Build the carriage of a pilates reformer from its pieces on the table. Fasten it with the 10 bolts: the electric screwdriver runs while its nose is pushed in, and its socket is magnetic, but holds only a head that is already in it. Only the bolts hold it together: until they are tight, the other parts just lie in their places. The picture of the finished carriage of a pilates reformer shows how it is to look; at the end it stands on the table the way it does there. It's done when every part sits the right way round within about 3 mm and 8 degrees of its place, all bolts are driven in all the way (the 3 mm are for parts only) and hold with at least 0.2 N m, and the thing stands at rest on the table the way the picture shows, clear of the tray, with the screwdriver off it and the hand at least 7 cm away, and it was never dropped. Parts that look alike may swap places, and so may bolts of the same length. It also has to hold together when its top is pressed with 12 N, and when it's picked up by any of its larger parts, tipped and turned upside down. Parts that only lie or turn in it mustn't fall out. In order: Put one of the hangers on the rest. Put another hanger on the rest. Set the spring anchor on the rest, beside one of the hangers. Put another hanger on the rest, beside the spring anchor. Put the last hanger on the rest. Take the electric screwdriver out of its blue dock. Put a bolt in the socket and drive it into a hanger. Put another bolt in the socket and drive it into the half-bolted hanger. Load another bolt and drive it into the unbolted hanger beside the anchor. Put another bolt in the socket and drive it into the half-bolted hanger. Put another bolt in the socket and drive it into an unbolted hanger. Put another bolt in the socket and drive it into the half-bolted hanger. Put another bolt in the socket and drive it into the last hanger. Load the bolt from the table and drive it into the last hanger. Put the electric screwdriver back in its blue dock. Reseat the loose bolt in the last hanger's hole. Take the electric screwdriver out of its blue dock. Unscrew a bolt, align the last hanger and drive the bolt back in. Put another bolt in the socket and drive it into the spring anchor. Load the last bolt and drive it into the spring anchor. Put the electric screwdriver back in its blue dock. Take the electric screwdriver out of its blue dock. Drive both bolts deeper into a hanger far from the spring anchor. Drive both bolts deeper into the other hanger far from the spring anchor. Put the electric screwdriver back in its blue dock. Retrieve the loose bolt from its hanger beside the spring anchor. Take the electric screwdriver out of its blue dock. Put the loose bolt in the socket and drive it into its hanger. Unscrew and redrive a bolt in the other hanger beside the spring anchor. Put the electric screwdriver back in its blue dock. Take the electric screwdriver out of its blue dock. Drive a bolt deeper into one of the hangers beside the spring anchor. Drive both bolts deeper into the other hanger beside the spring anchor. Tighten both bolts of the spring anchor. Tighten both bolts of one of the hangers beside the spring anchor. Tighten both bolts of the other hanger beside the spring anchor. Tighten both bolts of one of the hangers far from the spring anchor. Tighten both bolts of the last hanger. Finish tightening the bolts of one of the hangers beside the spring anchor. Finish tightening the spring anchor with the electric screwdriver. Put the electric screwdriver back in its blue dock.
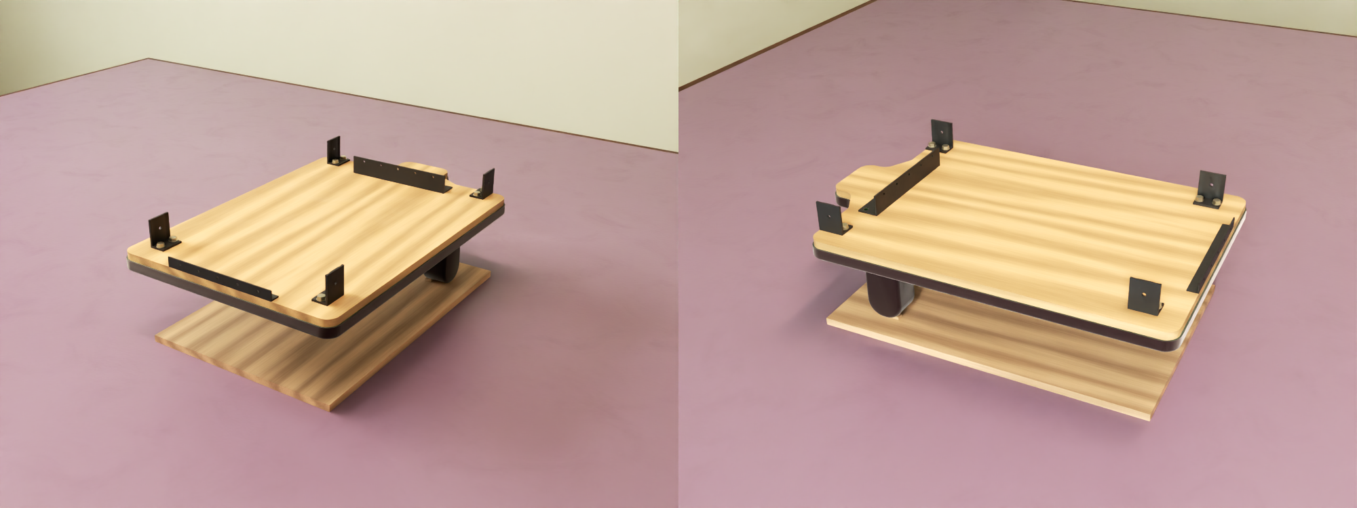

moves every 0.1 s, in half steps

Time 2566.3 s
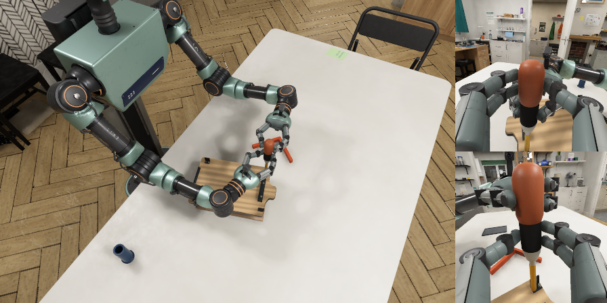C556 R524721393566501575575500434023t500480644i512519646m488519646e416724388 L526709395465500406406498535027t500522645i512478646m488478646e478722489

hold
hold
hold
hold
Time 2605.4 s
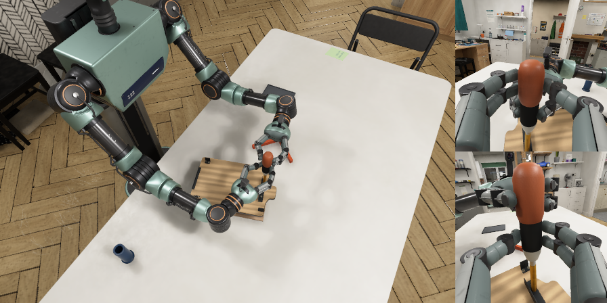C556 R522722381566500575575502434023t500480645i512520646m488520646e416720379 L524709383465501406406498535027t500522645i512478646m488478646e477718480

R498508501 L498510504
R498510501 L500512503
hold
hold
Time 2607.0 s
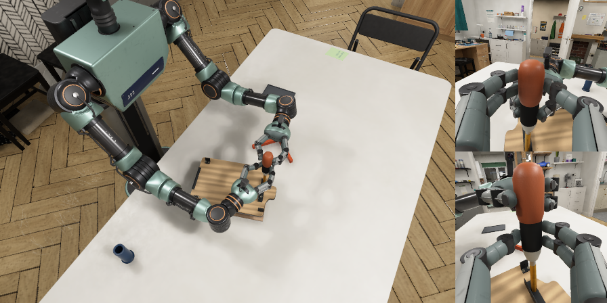C556 R522722381566500575575502434023t500480645i512520646m488520646e416720380 L524710383465501406406498535027t500522645i512478646m488478646e478718480

R498508501 L500508503
R498510501 L500512503
hold
R498502501 L498504501
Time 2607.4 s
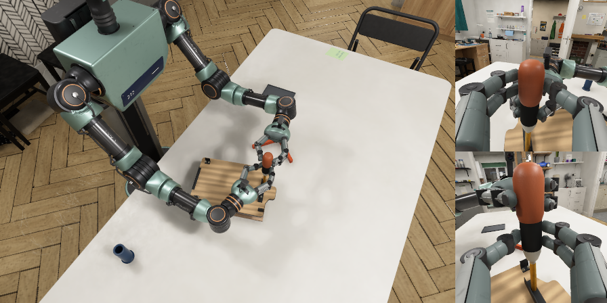C556 R522723381566500575575501434023t500480645i512520646m488520646e416720380 L524711383465501406406498535027t500522645i512478646m488478646e478718480

R498496501 L498498501
R498492501 L498494501
R498490501 L498492501
R498490501 L498492501
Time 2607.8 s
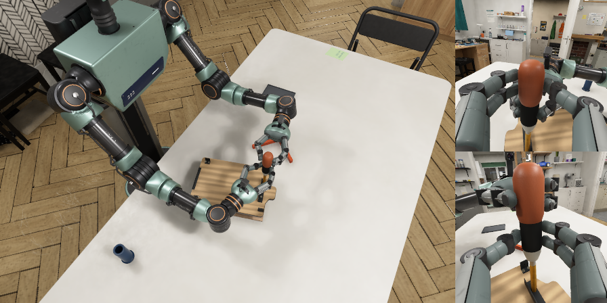C556 R522722381566500575575502434023t500480645i512520646m488520646e416720380 L524710383465501406406497535027t500522645i512478646m488478646e478718480

hold
hold
R498494501
Ri500473488
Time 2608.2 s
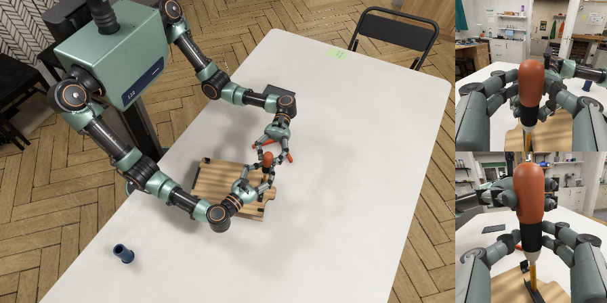C556 R522722381566500575575502434023t500480645i512520646m488520646e416720380 L524710383465501406406497535027t500522645i512478646m488478646e477718480

hold
Rm500473489
R498500501 L500502503
R498504501 L500506503
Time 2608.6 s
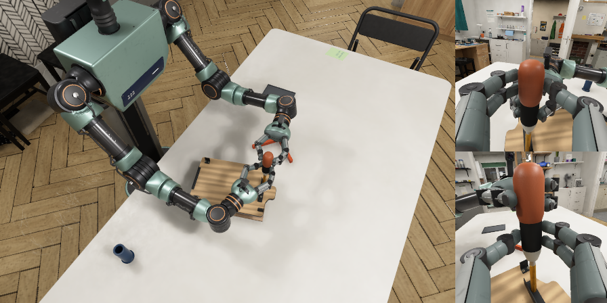C556 R522722381566500575575502434023t500480645i512520646m488520646e416720379 L524710383465501406406497535027t500522645i512478646m488478646e478718480

R497508502 L500510503
R498510501 L498512501
L498508501
R498502501500500500500 L500502503
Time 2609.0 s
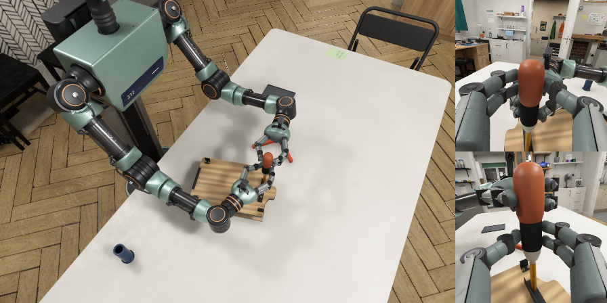C556 R522723381566500575575502434023t500480645i512520646m488520646e416720379 L524711383465501406406498535027t500522645i512478646m488478646e478718480

R500496503 L500496503
R500492503 L500494503
R498492501 L498492501
R498492501 L497492502
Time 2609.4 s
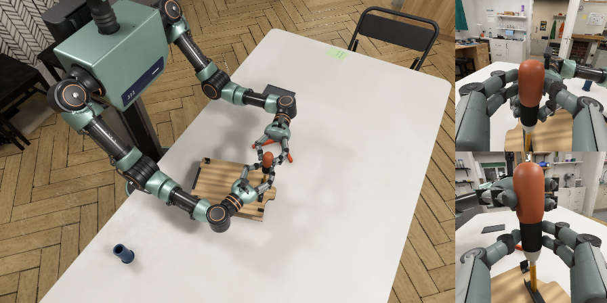C556 R522722381566500575575502434023t500480645i512520646m488520646e416720380 L524710383465501406406497535027t500522645i512478646m488478646e478718480

hold
L497494502500502500500
hold
hold
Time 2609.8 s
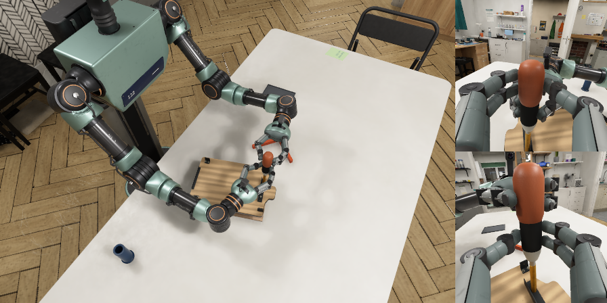C556 R522722381566500575575502434023t500480645i512520646m488520646e416720380 L524710383464502407407497536027t500522645i512478646m488478646e478718480

hold
R498496501500498500500t500522490i500482493m500482493 L497496502500498500500
R500496500500492500500t500505498i500496499m500495499 L497496502500492500500
R500494500500488500500t500499500i500501500m500501500 L497496502500488500500
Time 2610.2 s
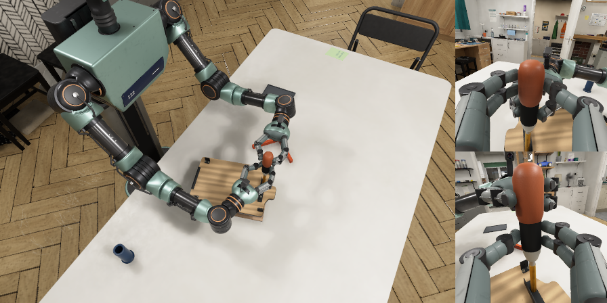C556 R522722381564500577577502436025t500478645i512520646m488520647e417719379 L524709383468502405405497532027t500522645i512478646m488478646e477719481

Rt500498500i500502500m500502500 L497496502499492498500
R500494503499496498500t500498500i500504500m500504500
R498494504t500496500i500505500m500506500 L497494502
R497494502t500492500i500507500m500508500
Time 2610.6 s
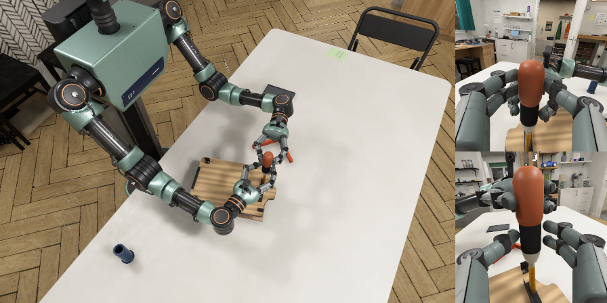C556 R522721381562500579579501438033t500474645i512525646m488525647e419717378 L524709383470501405405497530027t500522645i512478646m488478646e475721481

R497496502i500506500 L498492501
R498494501t500496500
R497494502 L498490501
R497494502
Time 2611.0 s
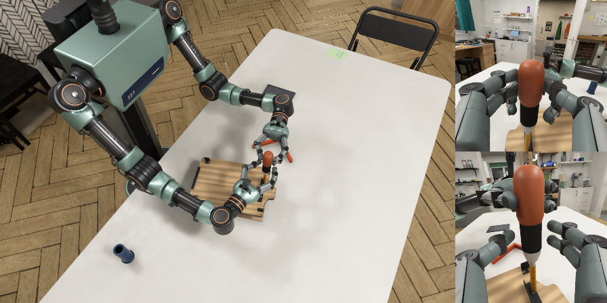C556 R522721381562500579579501438043t500469645i512529646m488530647e419717378 L524708383470501405405497530027t500522645i512478646m488478646e475720481

R497494502 L498494501
R498494501 L498492501
R498492501500504500500 L498490501500504500500
R497492502500508500500 L498490501500506500500
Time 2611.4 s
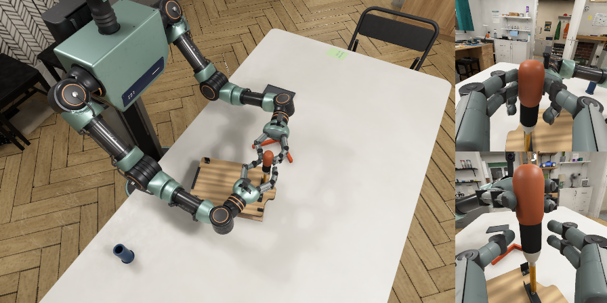C556 R522720381563500578578501437044t500469645i512530646m488530647e418717378 L524707383468501405405497532027t500522645i512478646m488478646e475720481

R495490504500510500500 L500490503500508500500
R498492504502508499500 L498492504500508500500
R498494504
L498496501
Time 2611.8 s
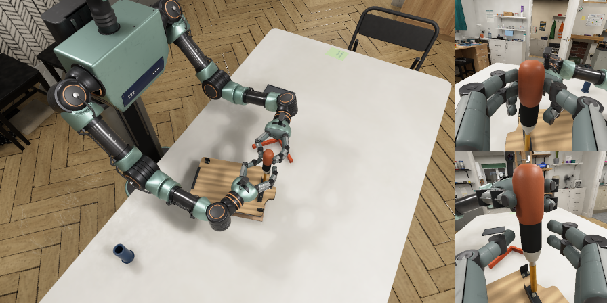C556 R522719381566499575575502434044t500469645i512530646m488530647e416720380 L524707383464501407407497535027t500522645i512478646m488478646e478718480

hold
hold
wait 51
R496496498 L496496498
R496496491 L496496491
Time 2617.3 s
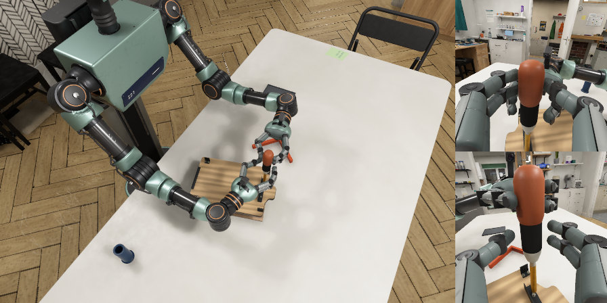C556 R522719381566499575575502434044t500469645i512530646m488530647e416720379 L524707383465501407407497535027t500522645i512478646m488478646e478718480

R493496480 L493494480
R491496467 L489492468
R486498458 L486492461
R487496455 L485492456
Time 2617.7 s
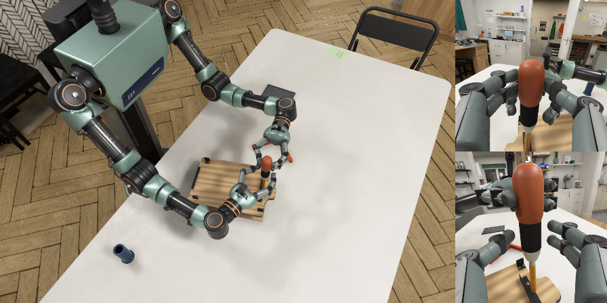C556 R520718374566499575575502434044t500469645i512530646m488530647e416718375 L522706376464501407407497535027t500522645i512478646m488478646e477716476

R487494460 L487494460
R490494470 L490494470
R491496482 L494496482
hold
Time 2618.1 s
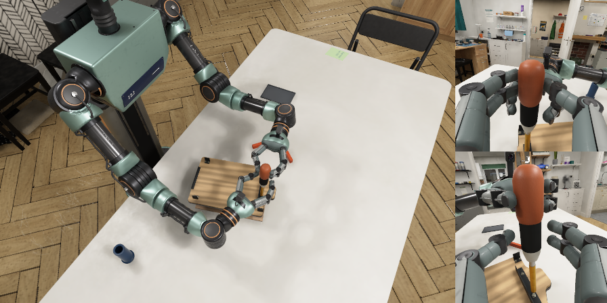C556 R519718367566499575575502434044t500469645i512530646m488530647e415715371 L521706369464502407407497536027t500522645i512478646m488478646e477713471

hold
hold
hold
R498496501 L497496502
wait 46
R497500502498500501500 L497500502
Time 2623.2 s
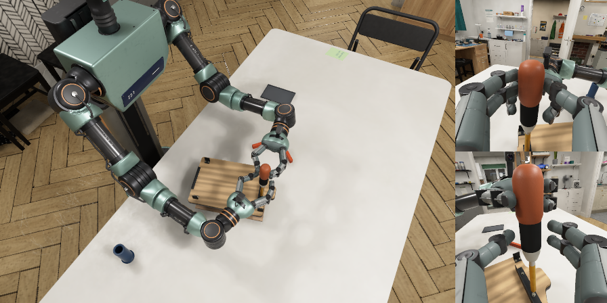C556 R519718367566499575575502434044t500469645i512530646m488530647e415715370 L521706369465502407407497535027t500522645i512478646m488478646e477713471

R497506502 L497504502
R495508504 L497506502
R495506504498500501500 L497506502
hold
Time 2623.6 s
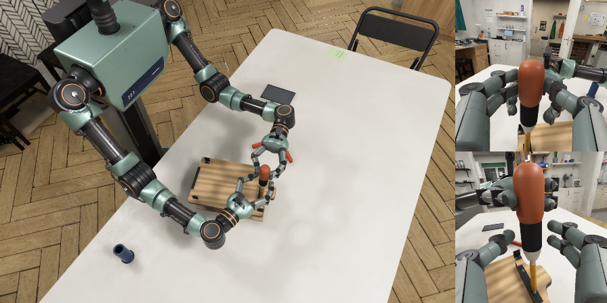C556 R518720367566500575575502434044t500469645i512530646m488530647e415716371 L520707369464501407407497535027t500522645i512478646m488478646e477713471

R498500504 L497500502
R498502504 L498500501
R498502504m500499500 L498502501
R497502502t500504500i500496500m500495500 L498502501
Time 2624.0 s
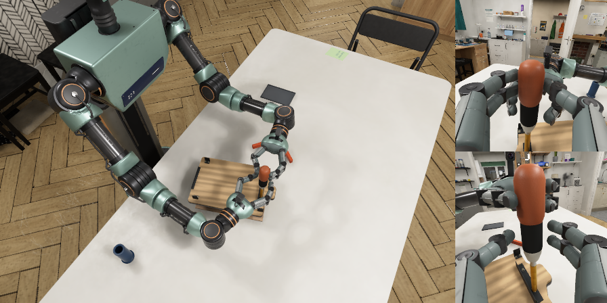C556 R518720368566501575575502434044t500469645i512530646m488530647e415716371 L520708369464501407407497535027t500522645i512478646m488478646e477713471

R498502501
Rt500504500i500496500m500495500 L497498502
Rt500504500i500496500m500495500
Rt500504500i500496500m500495500
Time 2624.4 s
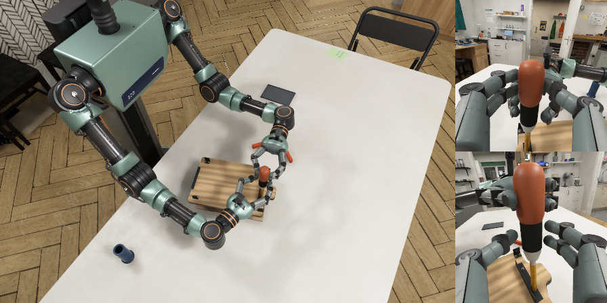C556 R518721367566501575575502434034t500474645i512525646m488524647e415716371 L520709369465501407407497535027t500522645i512478646m488478646e477713471

Rt500504500i500496500m500495500
Rt500504500i500496500m500495500
Rt500504500i500496500m500500499
Rt500499500i500501500m500499499
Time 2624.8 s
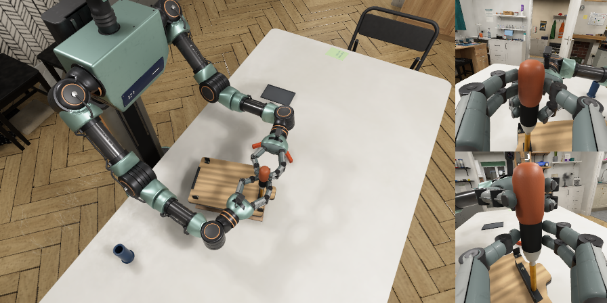C556 R518721367566501575575502434027t500478645i512522647m488521647e415716371 L520709369465501407407497535027t500522645i512478646m488478646e477713471

Rt500513495i500490497m500488496
Rt500525489i500481493m500478492
Rt500532483i500474489m500472488
hold
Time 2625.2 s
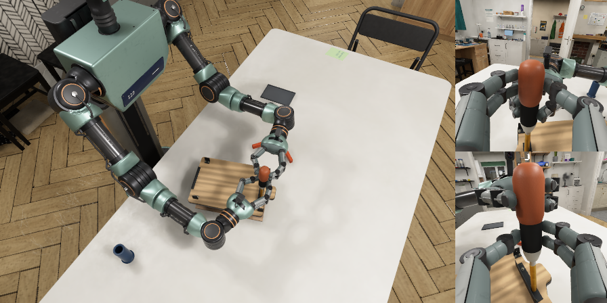C556 R518721367566501575575502434023t500480644i512520646m488520646e415716371 L520709369465501406407497535027t500522645i512478646m488478646e477713471

Ri500475489m500472488
L498498504
hold
hold
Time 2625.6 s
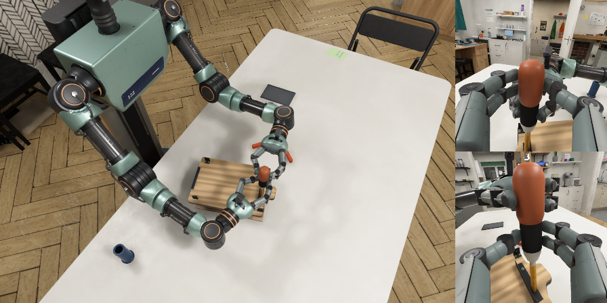C556 R518721368566501575575502434023t500480644i512520646m488520646e415716371 L520709369465501406406497535027t500522645i512478646m488478646e477713471

hold
hold
hold
hold
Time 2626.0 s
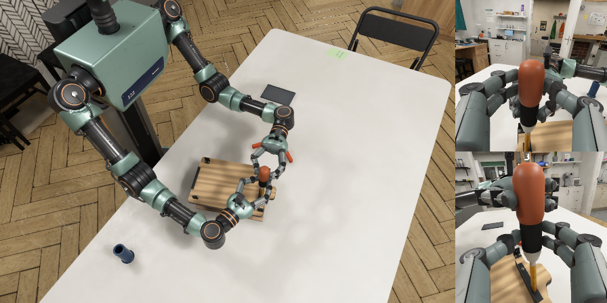C556 R518721368566501575575502434023t500480644i512520646m488520646e415716371 L520709369465501406406497535027t500522645i512478646m488478646e477713471

hold
hold
hold
hold
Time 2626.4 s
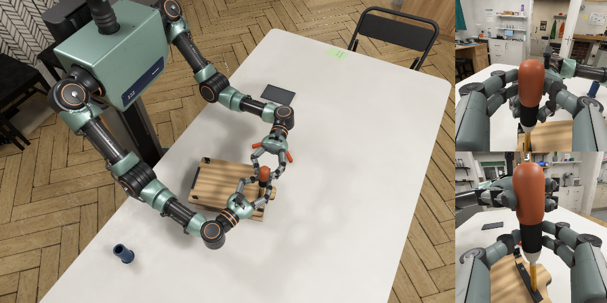C556 R518721368566501575575502434023t500480644i512520646m488520646e415716371 L520709369465501406406497535027t500522645i512478646m488478646e477713471

hold
hold
hold
hold
